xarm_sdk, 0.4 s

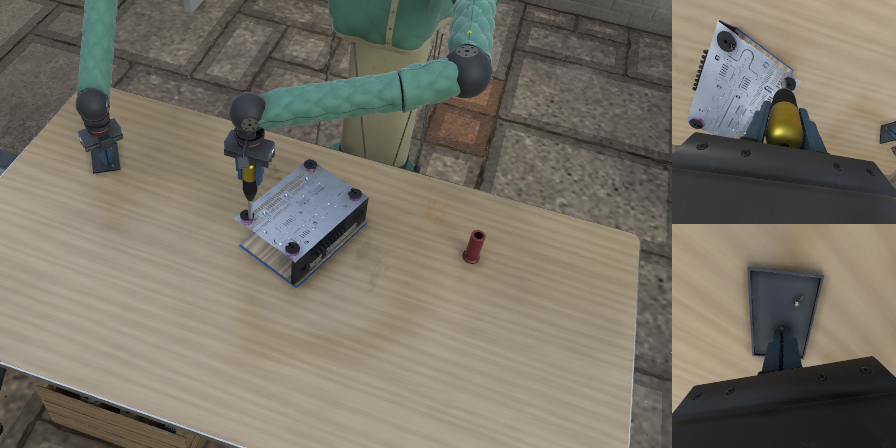R 733 -633 15, -1 1 -100, -79 61 1, 2. L 863 -122 270, 0 -1 -100, 0 -100 1, 37. Base. Camera 1972 364 1554, -62 -15 -77, -31 95 7
right.set_servo_cartesian([733.2, -632.9, 15.1, 179.6, 0.1, -127.5])
right.set_gripper_position(18)
left.set_servo_cartesian([863.2, -121.7, 270.4, 179.6, 0.0, 0.0])
left.set_gripper_position(283)
base.move(0.0, 0.0, 0.0)

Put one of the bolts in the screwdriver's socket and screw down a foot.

right.set_servo_cartesian([733.3, -632.9, 14.9, 179.6, 0.1, -127.5])
right.set_gripper_position(37)
left.set_servo_cartesian([862.9, -121.5, 265.3, 179.9, 0.1, 0.0])
left.set_gripper_position(12)
